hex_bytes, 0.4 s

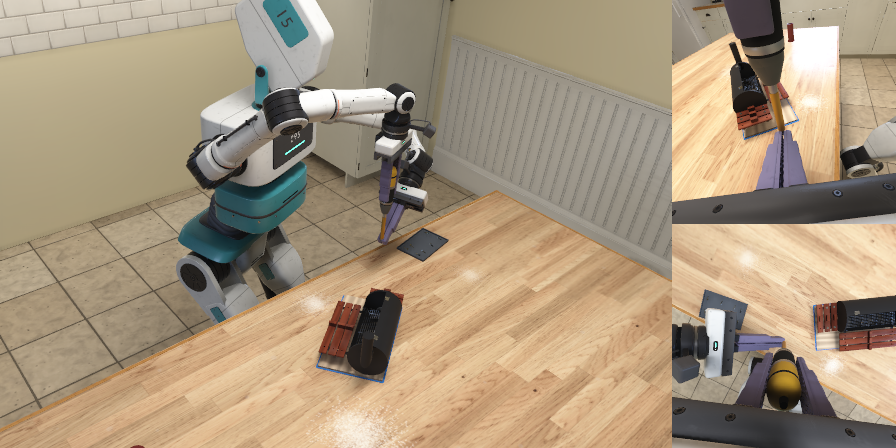R 183 816 1391, 0 100 0, -48 0 -88, 36. L 188 971 1405, -39 57 -72, -88 0 48, 2. Base. Camera 1094, 3 55 83, 100 -6 0

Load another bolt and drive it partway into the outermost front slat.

7F6819808800800800CBE800800800800800800FFF800800800
